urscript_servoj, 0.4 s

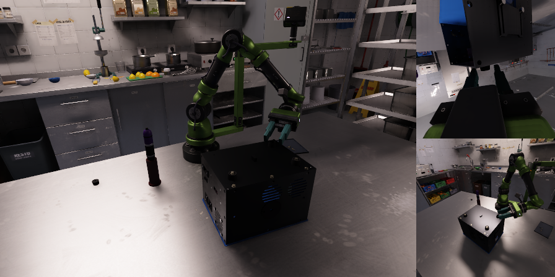R joints -42 24 7 114 -99 107 -75, 354 107 202, 48 -80 -35, 85 52 -3, 38. Camera 886 -369 524, -83 38 -42, 43 90 -3
servoj([-0.7327, 0.4102, 0.1308, 1.9978, -1.7319, 1.8718, -1.3081])
rq_move(152)

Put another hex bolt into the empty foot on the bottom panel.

servoj([-0.7704, 0.3562, 0.2027, 1.9759, -1.6452, 1.8041, -1.6165])
